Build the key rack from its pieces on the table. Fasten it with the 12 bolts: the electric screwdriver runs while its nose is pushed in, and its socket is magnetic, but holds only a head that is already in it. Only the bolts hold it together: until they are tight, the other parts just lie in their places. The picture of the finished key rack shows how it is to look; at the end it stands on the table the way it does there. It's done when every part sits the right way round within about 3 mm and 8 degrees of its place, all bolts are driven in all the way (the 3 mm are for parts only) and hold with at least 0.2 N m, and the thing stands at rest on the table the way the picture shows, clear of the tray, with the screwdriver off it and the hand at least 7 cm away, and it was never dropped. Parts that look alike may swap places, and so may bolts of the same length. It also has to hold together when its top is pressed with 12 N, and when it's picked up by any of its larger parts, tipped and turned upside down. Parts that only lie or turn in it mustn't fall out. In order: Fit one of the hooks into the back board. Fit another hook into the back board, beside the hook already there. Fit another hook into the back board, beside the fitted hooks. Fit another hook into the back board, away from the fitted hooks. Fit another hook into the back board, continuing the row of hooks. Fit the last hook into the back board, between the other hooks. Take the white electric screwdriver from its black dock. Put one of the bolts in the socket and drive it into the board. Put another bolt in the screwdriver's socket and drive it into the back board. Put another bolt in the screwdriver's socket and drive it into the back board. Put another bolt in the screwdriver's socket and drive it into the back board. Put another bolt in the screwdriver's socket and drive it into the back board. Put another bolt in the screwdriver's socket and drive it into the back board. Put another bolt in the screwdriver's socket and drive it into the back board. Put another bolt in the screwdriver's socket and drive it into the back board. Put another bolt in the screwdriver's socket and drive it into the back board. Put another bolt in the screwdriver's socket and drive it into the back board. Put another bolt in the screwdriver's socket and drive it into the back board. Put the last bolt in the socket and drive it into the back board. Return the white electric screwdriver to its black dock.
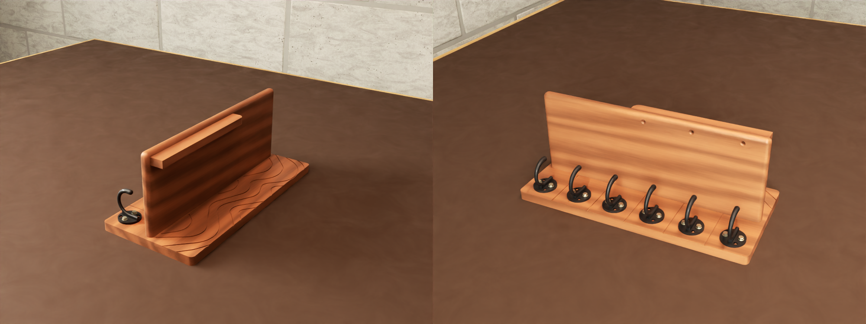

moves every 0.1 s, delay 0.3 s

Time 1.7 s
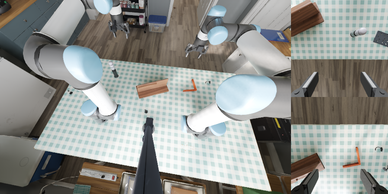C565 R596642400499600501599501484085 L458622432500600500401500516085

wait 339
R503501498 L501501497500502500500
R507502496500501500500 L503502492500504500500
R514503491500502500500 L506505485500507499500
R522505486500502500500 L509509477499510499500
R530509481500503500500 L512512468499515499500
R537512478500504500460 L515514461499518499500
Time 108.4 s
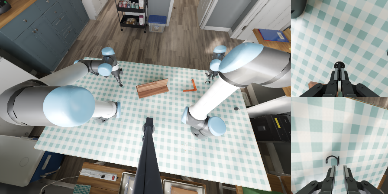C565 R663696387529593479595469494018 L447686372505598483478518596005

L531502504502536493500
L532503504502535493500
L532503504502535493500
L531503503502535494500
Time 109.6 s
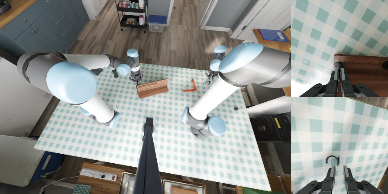C565 R663696387529593479595469494018 L485693375504598483596501529005

L500503500500500500500
hold
hold
hold
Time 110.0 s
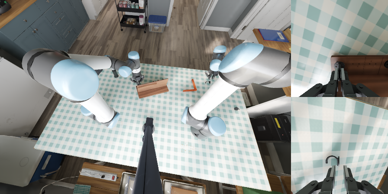C565 R663696387529593479595469494018 L486697374505598483597499525005

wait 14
R500501500
R501504499 L499501499
R502508497501499501500 L499502499
R502512495501498501500 L500503500
R503513495 L500504500
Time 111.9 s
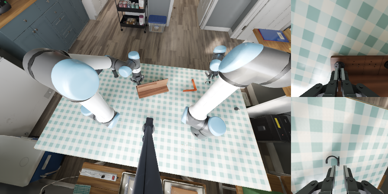C565 R663696387529593479595469494018 L486697374505598483597500525005

R504513497 L500505499
R504511497 L500504499
R502508498 L500503500
R501504499
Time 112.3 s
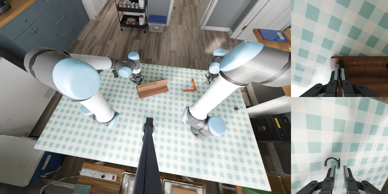C565 R664701385528594480595470496018 L486698374505598483597500525005

R501502500 L500502500
hold
R500500500500499500500
R499499500500499500482
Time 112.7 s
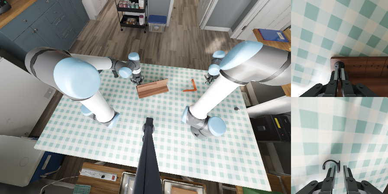C565 R665704384528594480595470496018 L486699374505598483597500525005

hold
R500500500
hold
hold
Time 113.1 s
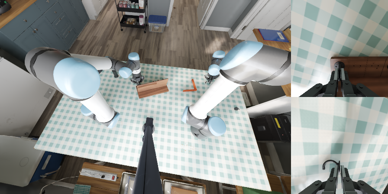C565 R665704384529594481595470497002 L486699374505598483597500525005

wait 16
L500502500500500500514
R500498500
R499494501
R496489500501500501500 L500500500
R492484500501501502500 L500496500
R484479499502501504500 L501489500
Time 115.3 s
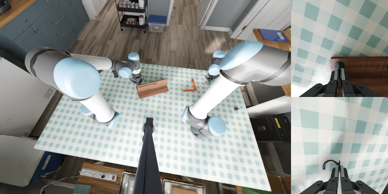C565 R665703384529594481595470497002 L486699374505598483597500525005

R475475498502501506500 L503483501500500499500
R467473497503502509500 L508477502500502496500
R462472496503502511500 L515472503499503493500
R458473495504502512500 L523469505498504489500
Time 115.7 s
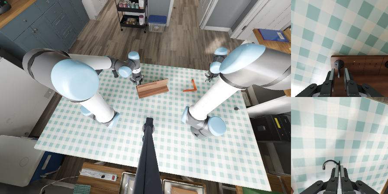C565 R660696384525595483596474495002 L486696374505598483597499525020

R455474495504502512500 L531468507497506485505
R455474496504502512500 L538470507497507481500
R454473496504502513500 L544470508498508478500
R454473496504502513500 L547470509498508476497
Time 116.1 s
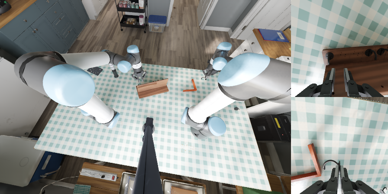C565 R643684382510599488599489491002 L494684376517597481597487520020

R452474497503502513500 L547470509499508476500
R452475497503502513500 L547471509500507476500
R452477496504502513500 L548472509501506475500
R451478497504502513500 L549473509501505475500
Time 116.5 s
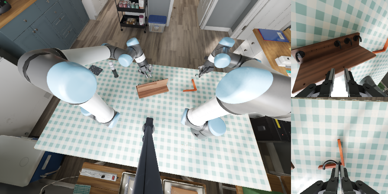C565 R623672381493600495599506489002 L513670379543587474590458509021

R451479497503502513500 L548474509502505475500
R452480497503502513500 L549477509503505476500
R454482497504502512500 L548480508503504477500
R462486497503502510500 L543486507502502481500
